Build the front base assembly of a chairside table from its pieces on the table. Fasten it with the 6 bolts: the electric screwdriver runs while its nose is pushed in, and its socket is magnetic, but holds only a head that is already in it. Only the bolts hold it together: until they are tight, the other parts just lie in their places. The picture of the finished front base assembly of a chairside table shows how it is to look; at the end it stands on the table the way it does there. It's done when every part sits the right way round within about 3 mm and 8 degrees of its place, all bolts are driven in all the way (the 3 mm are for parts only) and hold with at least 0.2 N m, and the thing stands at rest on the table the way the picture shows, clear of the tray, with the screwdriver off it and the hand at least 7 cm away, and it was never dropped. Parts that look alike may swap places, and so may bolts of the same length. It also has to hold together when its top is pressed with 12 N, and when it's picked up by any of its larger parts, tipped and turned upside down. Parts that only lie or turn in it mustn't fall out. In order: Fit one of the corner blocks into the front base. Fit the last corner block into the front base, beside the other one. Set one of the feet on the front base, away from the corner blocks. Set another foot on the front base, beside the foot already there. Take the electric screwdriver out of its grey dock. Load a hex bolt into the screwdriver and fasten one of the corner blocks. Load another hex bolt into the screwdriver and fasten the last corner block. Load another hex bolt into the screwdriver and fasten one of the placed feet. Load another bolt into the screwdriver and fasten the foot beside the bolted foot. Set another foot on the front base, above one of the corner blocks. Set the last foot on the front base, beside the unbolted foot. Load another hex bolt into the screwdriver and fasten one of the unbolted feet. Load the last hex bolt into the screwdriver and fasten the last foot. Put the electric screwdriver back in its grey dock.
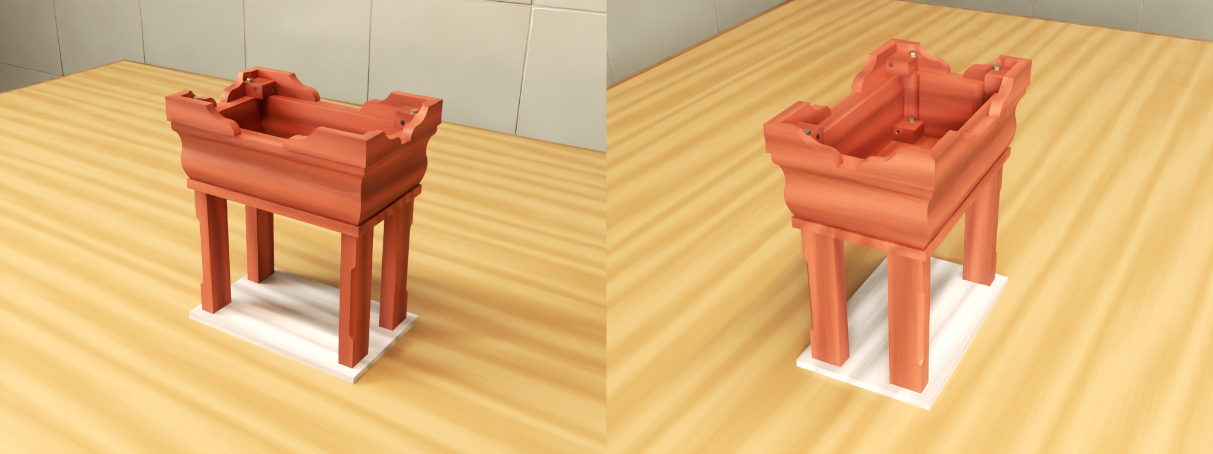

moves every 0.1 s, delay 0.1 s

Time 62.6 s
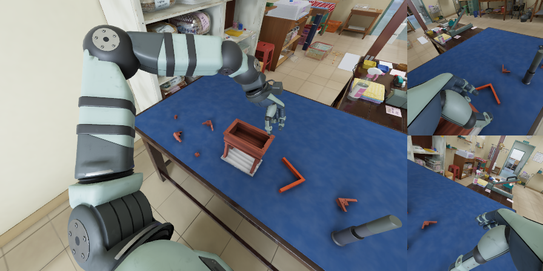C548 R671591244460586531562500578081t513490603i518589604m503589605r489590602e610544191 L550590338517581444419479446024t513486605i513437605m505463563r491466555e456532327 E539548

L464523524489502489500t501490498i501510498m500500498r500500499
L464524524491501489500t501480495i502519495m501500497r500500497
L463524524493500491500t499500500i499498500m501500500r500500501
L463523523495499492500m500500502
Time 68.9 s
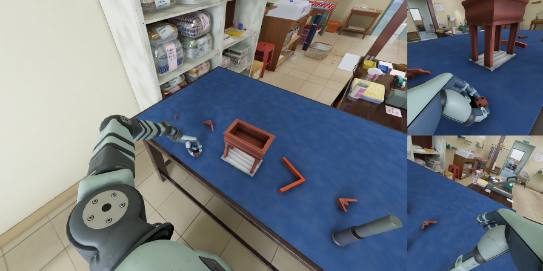C548 R671591244461586531562500578081t513490603i518589604m503589605r489590602e611544191 L489669371538571440416499446010t513476604i513445605m505463563r491466556e432589334 E539548

Lt501484495i502515495m500500497r500500497
Lt502482494i503518494m500500497
Lm500500497r500500498
Lt502483494i503517494m500500497r500500498
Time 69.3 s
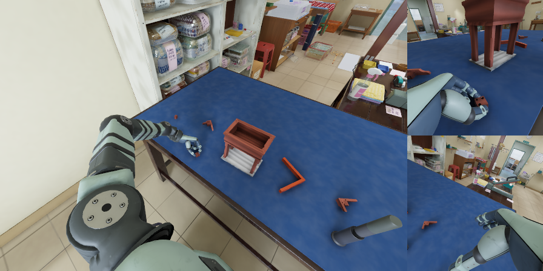C548 R671591244461586531562500578081t513490603i518589604m503589605r489590602e611544191 L489669371538571440416499446006t513474604i513448605m505463559r491466553e432589334 E539548

Lt502484494i502515494r500500498
Lt502486495i502514495m500500497r500500498
Lt501488496i501512496r500500498
Lt501489497i501511497m500500498r500499498
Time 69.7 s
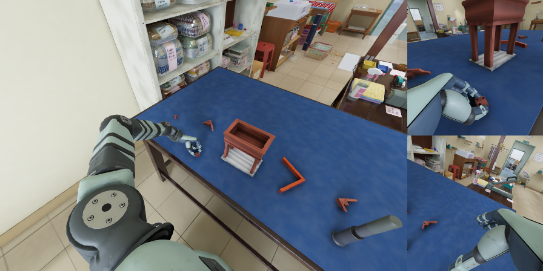C548 R671591244461586531562500578081t513490603i518589604m503589605r489590602e611544191 L489669371538571440416499446006t513474604i514448605m505463556r491466551e432589334 E539548

Li501510497m500500498r500499498
Lt501491498i502509497r500499498
Lt501493498i501508497m500499498e509502503
Lt501494498i501506498r500499499
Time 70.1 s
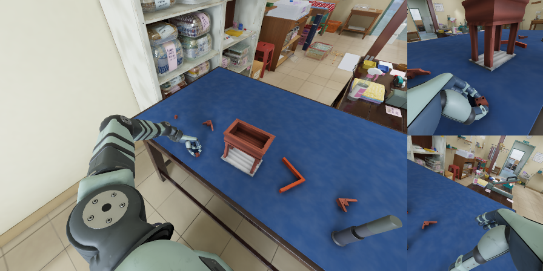C548 R671591244461586531562500578081t513490603i518589604m503589605r489590602e611545191 L489669371538571441416499446006t513474604i514447605m505463554r491465548e432590334 E539548

hold
Lt501490497i501509497
Lt501486496i501513496
L499496499t501483495i502515495
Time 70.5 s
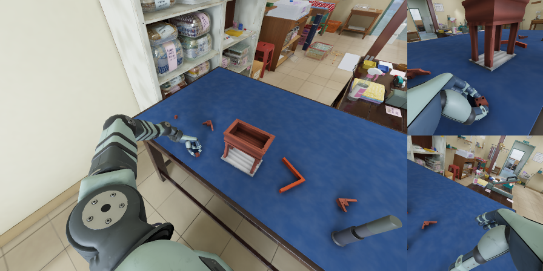C548 R671591244461586531562500578081t513490603i518589604m503589605r489590602e611545191 L489669371538571440416499446007t513474604i513447605m505462552r491464547e434590335 E539548

L500490500
L500488500498499502500t502485495
L500490499495496506500t501488496i502513496
L501493499492494512500t501490497i502511497
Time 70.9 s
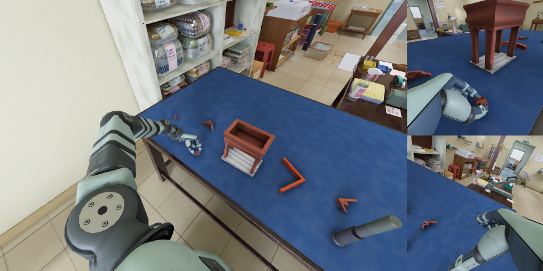C548 R671591244461586531562500578081t513490603i518589604m503589605r489590602e611545191 L489665371537570439417496445006t513473604i513447605m505462552r491464547e434587335 E539548

L502495499490493516500t501492498i502509498
L503496499491492520500t501494498i501508498
L502497499493492523500t501495499i501506498
L501497499497493525500t500497499i500505498m500500501
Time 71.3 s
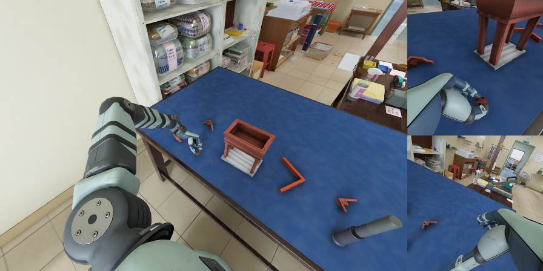C548 R672591244461587531562500578081t513490603i518589604m503589605r489590602e611545191 L490664370526570433429467438007t513474604i513447605m505462552r491464547e437576337 E539548

L501497499500495526500t500498499i500503499m500500503r500500502
L502497499504496526500t500496499i500504499r500501502
L503498498508497525500t501491498i501508498
L503498497511499524500t501487496i502513496m500500499r500500499
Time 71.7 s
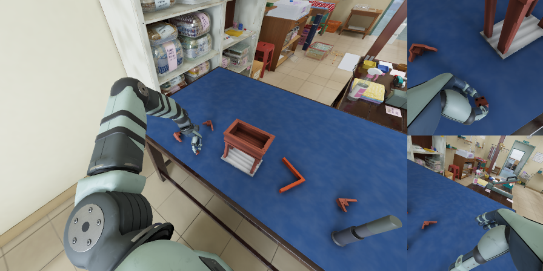C548 R671591244461587531562500578081t513490603i518589604m503589605r489590602e611544191 L490663370503577436452445432007t513474604i513447605m505463555r491465549e450562339 E539548

L502499497513501523500t501487496
L502499497515502520500
L502499497516503518500t501490497i502511497m500500499r500499499
L502500497516504516500i502510497e535494492
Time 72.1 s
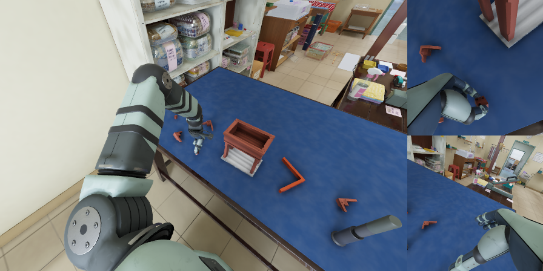C548 R671591244460586531562500578081t513490603i518589604m503589605r489590602e610544191 L490663370475585453469447421006t513473604i513447605m505463554r491465548e467553337 E539548

L502501498516505514500t501491498i502509498
L501501497516506512500t501493498i501508498
L501501497516507510500i501507498
L501501497515507509500t500495499i500506498
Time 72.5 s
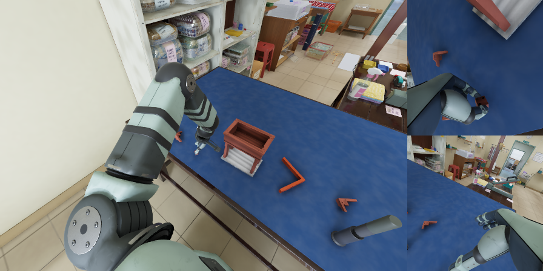C548 R671591244460586531562500578081t513490603i518589604m503589605r489590602e610544191 L490663370454586477472462412006t513474604i513447605m505463553r491464547e481550334 E539548

L500501497514507508500t500497499i500504499m500500501r500501501
L500502497514508506500i500503499m500500502r500501502
L499502497513508505500m500500503r500501503
L499501497512507505500
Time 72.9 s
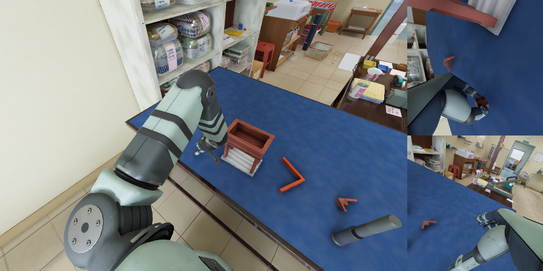C548 R671591244460586531562500578081t513490603i518589604m503589605r489590602e610544191 L490664369443582502465478409007t513474604i513446605m505463554r491465549e493552330 E539548

L499501498511507504500t501494498i501507498
L500502498510507503500t501491497i501510497m500500499r500500499
L499502498509507503500t501489497i502512497m500500498r500499498
L499502498508506503500t501487496i502514495
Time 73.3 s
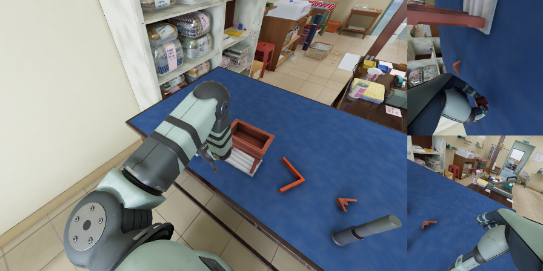C548 R671591244460586531562500578081t513490603i518589604m503589605r489590602e610544191 L490664369440577521456490411006t513474604i513447605m505463555r491465550e501557326 E539548

L498503498507506502500t501486496m500500498r500499498
L498503499506505502500t501487497i502512496
L499503499506504502500t501489497i502510497
L499504499504504501500t501490497i501509497
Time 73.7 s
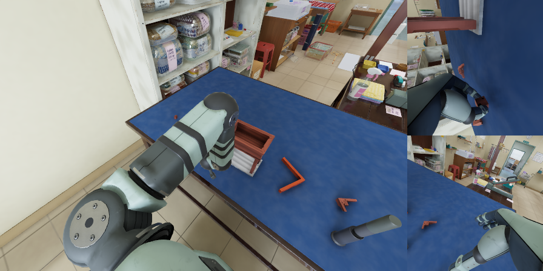C548 R671591244460586531562500578081t513490603i518589604m503589605r489590602e610544191 L490665369439572534449497414006t513474604i513448605m506463553r491464547e506562324 E539548

L498505499t501492498i501507498
L498506500t501494498i501505498
L499506500t501495499i501505499m500500501
L499504499t500496499i500504499m500500502r500501501
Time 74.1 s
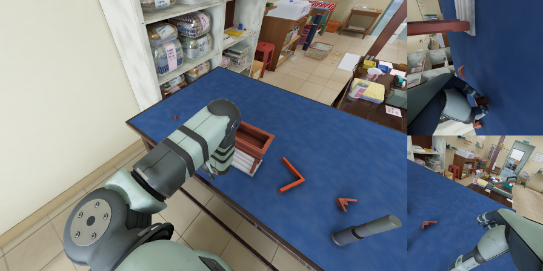C548 R671591244460586531562500578081t513490603i518589604m503589605r489590602e610544191 L490667369440570537447499415007t513474604i513447605m506463553r491464547e508567323 E539548

Lt501492498i501508498
Li501509498m500499500
Lt500492498i501508498r500499499
Lt500494498i501506498m500500499
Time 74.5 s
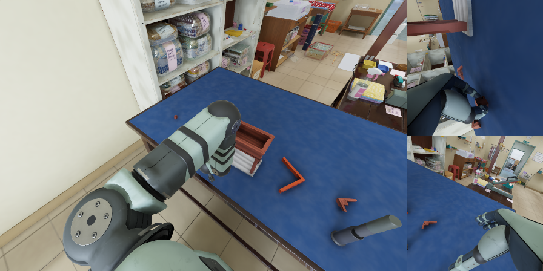C548 R671591244460586531562500578081t513490603i518589604m503589605r489590602e610544191 L490668369439570537447499415007t513474604i513447605m506462554r491465548e508568323 E539548

Lt500496499i501504499r501500500
Lt500497499i500503499r500501501
Lt500499500i500501500
Lt501500500i499500500
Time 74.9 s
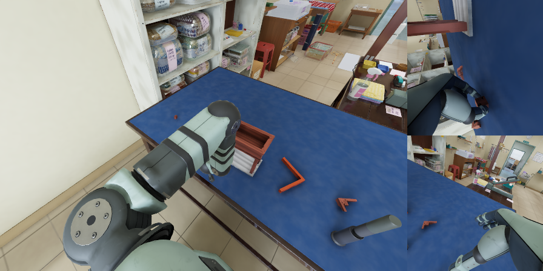C548 R671591244460586531562500578081t513490603i518589604m503589605r489590602e610544191 L490668369439570537447499415007t513474604i513446605m506463553r492465548e508568323 E539548

Lt500501500i500499500
Li500499500
Lt500501500i500499500
Lt500504500i500496500
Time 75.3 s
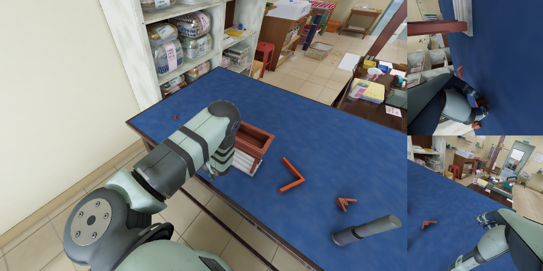C548 R671591244460586531562500578081t513490603i518589604m503589605r489590602e610544191 L490668369439570537447499415009t513476604i513445605m506463553r491465548e508568323 E539548

Lt500507500i500493500m500500504r500501503
Lm500500505r500501504
Lt500504500m500500505r500501505
Lt500502500m500500505r500501504
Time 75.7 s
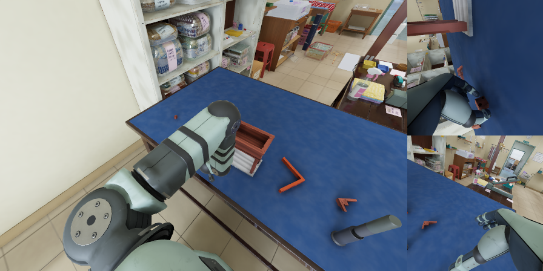C548 R671591244460586531562500578081t513490603i518589604m503589605r489590602e610544191 L490668369439570537447499415019t513482604i513438605m506463557r491466551e508568323 E539548

Lm500501504
Lr500500502
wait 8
L500499499
L503495497
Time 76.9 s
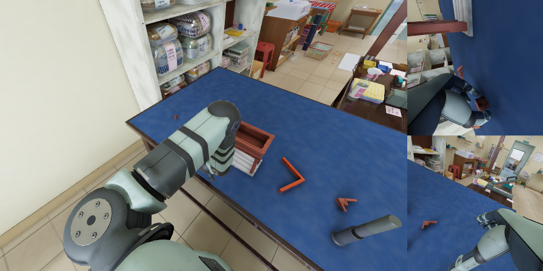C548 R671591244460586531562500578081t513490603i518589604m503589605r489590602e610544191 L490668369439570537447499415020t513483604i513438605m506464562r491466555e508568323 E539548

L507490495
L511485492
L510482493499500498500
L502480498495500492500
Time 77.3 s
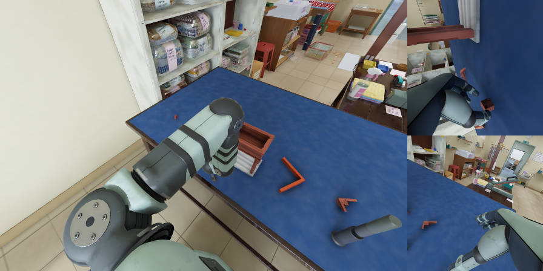C548 R671591244460586531562500578081t513490603i518589604m503589605r489590602e610544191 L494664367440570537447499415020t513483604i513438605m506464562r491466555e510564321 E539548

L493481503491500486500
L487485506487500481500
L485490508485499478500
L486493508485499477500
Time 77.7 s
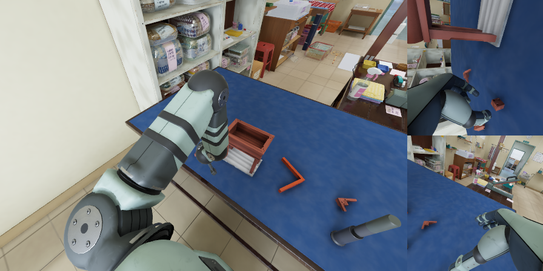C548 R671591244460586531562500578081t513490603i518589604m503589605r489590602e610544192 L493657367454585527447499415020t513483604i513438605m506464562r491466555e495548326 E539548

L488494508486500477500
L488495508486501477500e425497510
L487496509486501478500
L486498508486500478500
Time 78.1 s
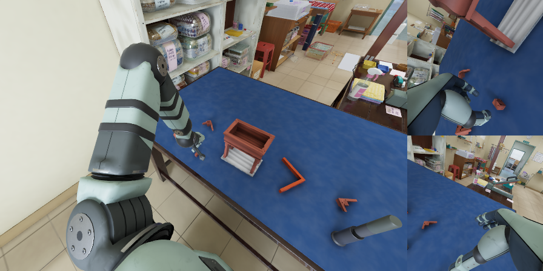C548 R671591244460586531562500578081t513490603i518589604m503589605r489590602e610545191 L489655370486599507447499415020t513483604i513438605m506464562r491466555e463540332 E539548

L486499508486500477500
L487500507485500477500
L488502507485500478500
L488503507486500478500
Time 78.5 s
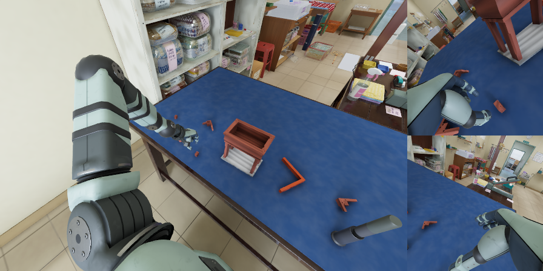C548 R671591244460586531562500578081t513490603i518589604m503589605r489590602e611545191 L485654373521597486446499416020t513483604i513438605m506464562r491466555e440547332 E539548

L489504506486500478500
L490506506487500480500
L491508505489500483500
L494510502493500488500
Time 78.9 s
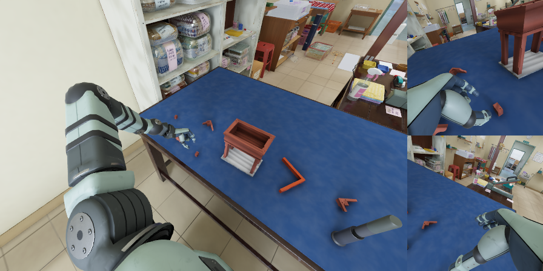C548 R672591244461586531562500578081t513490603i518589604m503589605r489590602e611545191 L482656375550580467446499416020t513483604i513438605m506464562r491466555e426564331 E539548

L496509500496500493500
L498504499
hold
hold
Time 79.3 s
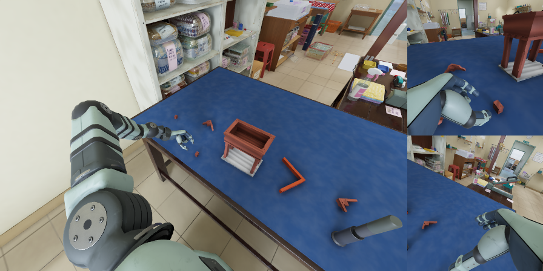C548 R672591244461587531562500578081t513490603i518589604m503589605r489590602e611545191 L480659376559571461446499416020t513483604i513438605m506464562r491466555e423574331 E539548

hold
hold
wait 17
L500501499500499500500
L503505496500498499500
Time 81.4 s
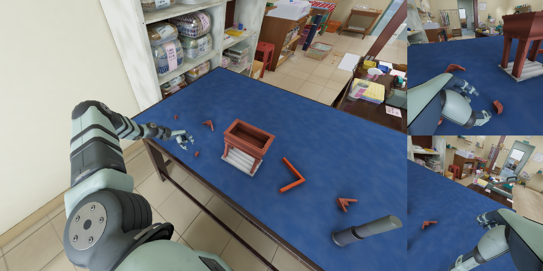C548 R672591244461586531562500578081t513490603i518589604m503589605r489590602e611545191 L480659376559571462446500416020t513483604i513438605m506464562r491466555e423574331 E539548

L507509493500497499500
L508511492
L509511493500498500500
L508510493
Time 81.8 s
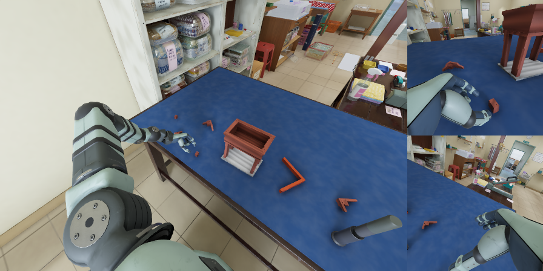C548 R672591244461587531562500578081t513490603i518589604m503589605r489590602e611545191 L483663374561570463448500414020t513483604i513438605m506464562r491466555e425576332 E539548

L507508494
L506507495
L505505496
L503504497
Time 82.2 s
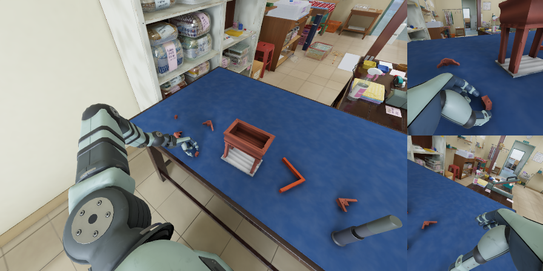C548 R672591244461587531562500578081t513490603i518589604m503589605r489590602e611545191 L487667372561570464450500414020t513483604i513438605m506464562r491466555e427579333 E539548

L502503498t500498500i500503500
L501501498t500495500i500505500
Li500505500
Lt500496500i500506500
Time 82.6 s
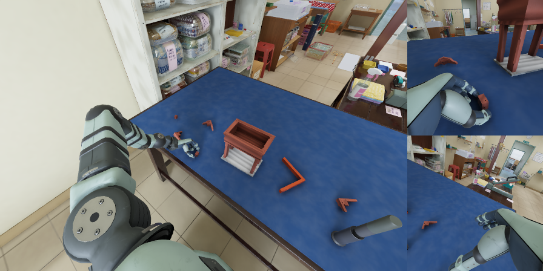C548 R672591244461587531562500578081t513490603i518589604m503589605r489590602e611545191 L488669371561570464450500414017t513481604i513440605m506464562r491466555e428580334 E539548

Lt500496500i500505500
Lt500499500i500502500
Lt500494499i501507498r500500499
Lt501486496i502514495m500500498r500500497
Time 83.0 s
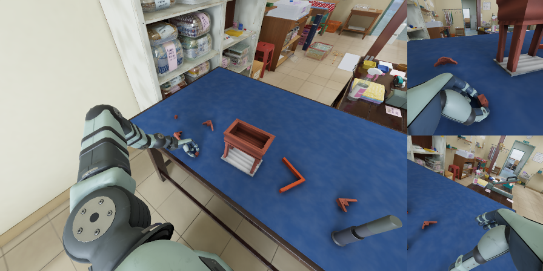C548 R672591244461586531562500578081t513490603i518589604m503589605r489590602e611545191 L488669371561570464450500414009t513477604i513446606m506464562r491466555e428579334 E539548

Lt502481494i503518493m500500497
Lt502483494i503516494
Lm500500497r500500498
Lt501485495i502514495r500500498
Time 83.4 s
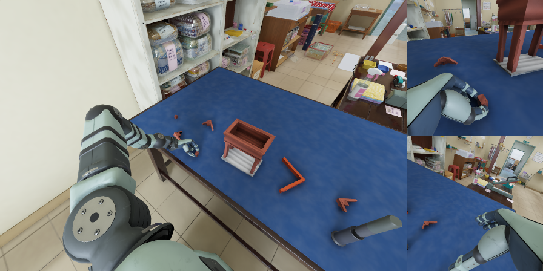C548 R672591244461586531562500578081t513490603i518589604m503589605r489590602e611545191 L488669371561570464450500414006t513474604i513448605m506464559r491466553e428579334 E539548

Lt501486496m500500497r500500498
Lt501487496i501513496r500500498
Lt501489497i502511497m500500497r500499498
Lt501491497i502509497r500499498
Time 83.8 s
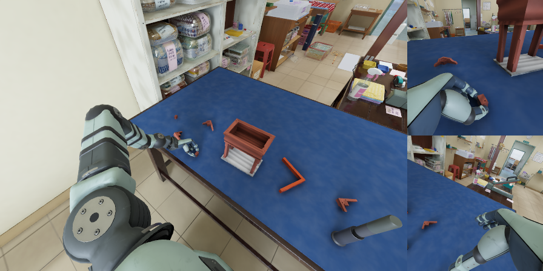C548 R672591244461586531562500578081t513490603i518589604m503589605r489590602e611545191 L488669371561570464450500414006t513474604i513448605m506464556r491466550e428579334 E539548

Lt501493498i501507498m500500498r500499498
Lt501495499i501505499m500499499
Li501506499r500499499
Lt501494499i501507498e512499506
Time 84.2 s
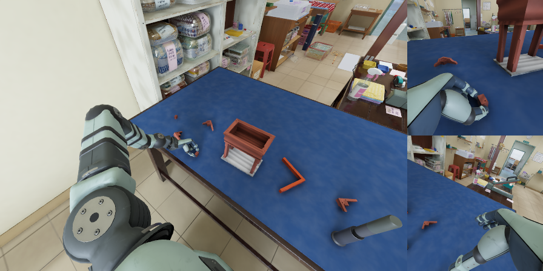C548 R672591244461586531562500578081t513490603i518589604m503589605r489590602e611545191 L488669371561570464450500414007t513475604i513447605m506463554r491465548e428579334 E539548

hold
Lt500495499i500505499r500500501
Lt500496499i500503499m500500502
L499498499m500500503r500501502
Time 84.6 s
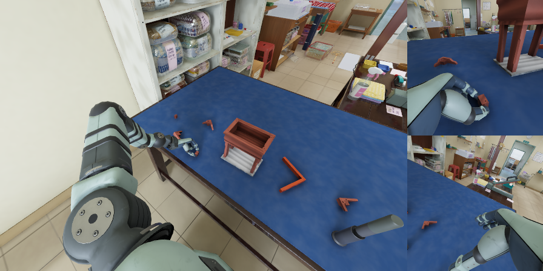C548 R671590244460586531562501578081t513490603i518589604m503589605r489590602e610544191 L488668371561571464450500414008t513476604i513448605m506463554r491464548e431578335 E539548

L499493500t500497499i500502499m500500503r500501503
L499489499501501500500t500498500m499500503r500501503
L500488498505504501500t500497499i500504499
L501489498510508502500t501493498i501508498m500500501
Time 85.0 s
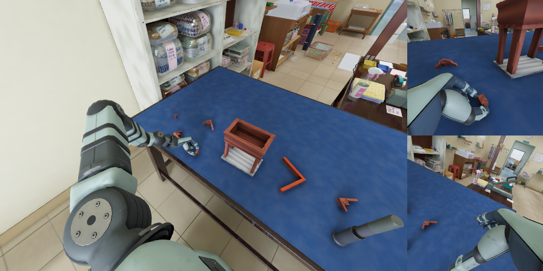C548 R672590244461587531562500578081t513490603i518589604m503589605r489590602e611544191 L488665371561571464449500414008t513475604i513447605m506463557r491465551e430576335 E539548

L501492498514512503500t501492498m500500498r500499498
L501495498516515504500i501508498
L501495498518517505500t500492498i501508498m500500498
L500496498520517505500m500500498r500499498
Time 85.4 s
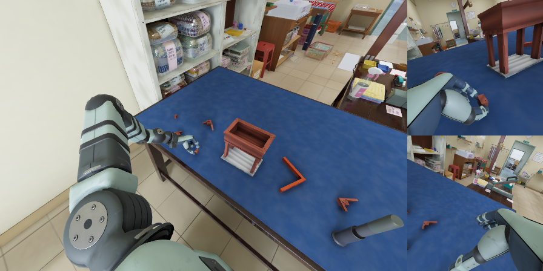C548 R672590244461586531562500578081t513490603i518589604m503589605r489590602e611544191 L488662371552580469435513425007t513475604i513448605m505463556r491465550e432572335 E539548

L501497498521517504500t500493498i501507498
L501498498520517504500t501495499i501506499r500500499
L501497498520518504500t501496499i501504499r500501501
L500498498520518503500m500500502
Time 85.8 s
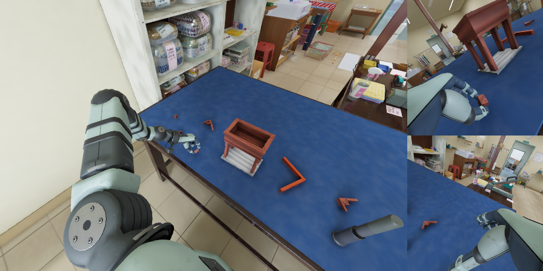C548 R671590244461586531562500578081t513490603i518589604m503589605r489590602e611544191 L488661370539591484417527451007t513475604i513448605m505463554r491464548e436569337 E539548

L500499497520517503500t500497500i500503499r500501502
L500499497520517503500t500498500i500502499m500500503r500501503
L500499497520517503500m500500503
L500500497519516502500t500498500i500502500m500500503r500500502
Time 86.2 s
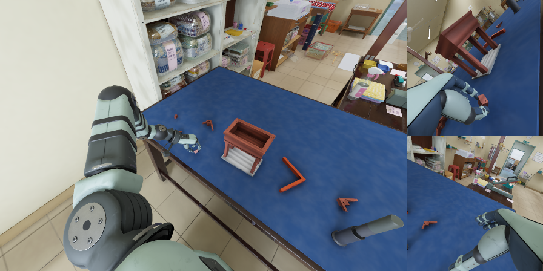C548 R671590244461587531562500578081t513490603i518589604m503589605r489590602e611544191 L488661370532595503407532485008t513476605i513447605m505463556r491465550e441567338 E539548

L500500497517515502500r500500502
L499501498517514502500
L499501498516513501500t500498499m500500501
L499501497515512501500
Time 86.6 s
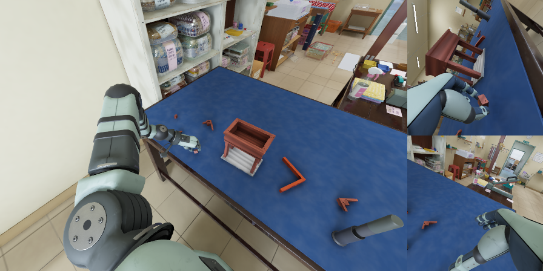C548 R671590244461586531562500578081t513490603i518589604m503589605r489590602e611544191 L489661370532592522406529516008t513476605i513447606m505463559r491466553e445567339 E539548

L499501498515512501500i500502499
L499501498514512501500m500500501r500500501
L499501498513511501500t500499500
L499501498512510501500
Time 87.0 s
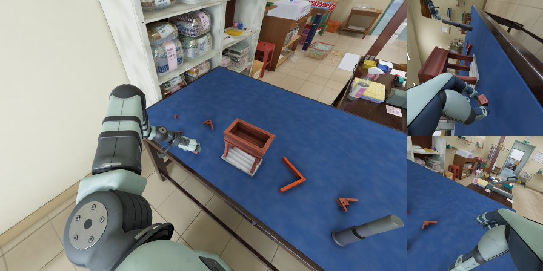C548 R671590244461586531562500578081t513490603i518589604m503589605r489590602e611544191 L488662370536586536410521539008t513476604i513447605m506463560r491466553e447567340 E539548

L499502499511509501500t500496499i501504499
L499502499510509500500t500494499m500500498r500500498
L499502498510508500500
L499502498509507500500i500505499m500500498r500500498
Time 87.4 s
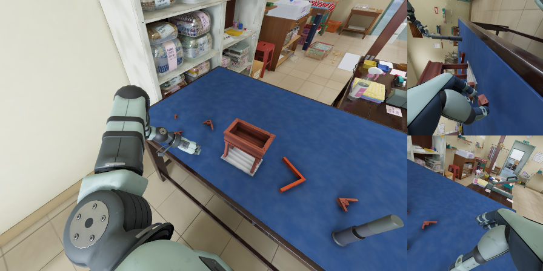C548 R671590244461586531562500578081t513490603i518589604m503589605r489590602e611544191 L489662370541580545417512555008t513476604i513447605m506463560r491466554e449569340 E539548

L500502498508507500500t500496499i500504499m500500498r500500498
L499503499507506500500t500497499i500503499m500500499r500500499
L499504499506505500500t500498499
L500504499505504500500i500502500m500500501r500500501
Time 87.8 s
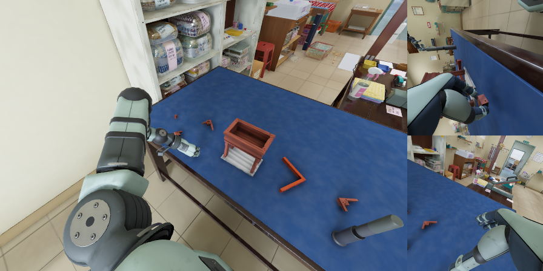C548 R671590244461586531562500578081t513490603i518589604m503589605r489590602e611544191 L489663369545574550423504564008t513475605i513447605m506463558r491466551e451570340 E539548

L500506499503503500500m500500502r500500502
L499508499t501494499i501506499m500500501r500500501
L498507500t501495499i501505498m500500499r500500499
L499504500t501496500i501504499
